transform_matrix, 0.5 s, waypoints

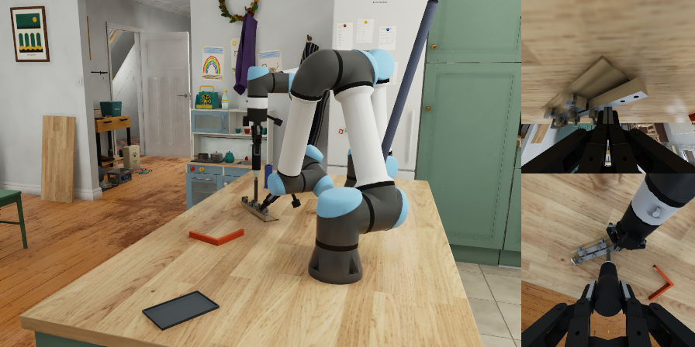R 419 9 270, 1 0 -100, -39 92 0, 33. L 380 33 52, 65 -2 -76, 3 100 0, 0. Camera -58 1540 522, 28 -94 -21, -96 -29 1
right matrix: -0.919 -0.394 0.014 0.419 -0.394 0.919 0.005 0.009 -0.014 -0.001 -1.000 0.270; gripper: 0.033
left matrix: -0.760 0.028 0.650 0.380 0.024 1.000 -0.015 0.033 -0.650 0.004 -0.760 0.052; gripper: 0.000

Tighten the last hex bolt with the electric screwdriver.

right matrix: -0.919 -0.394 0.014 0.416 -0.394 0.919 0.005 0.008 -0.015 -0.001 -1.000 0.263; gripper: 0.023
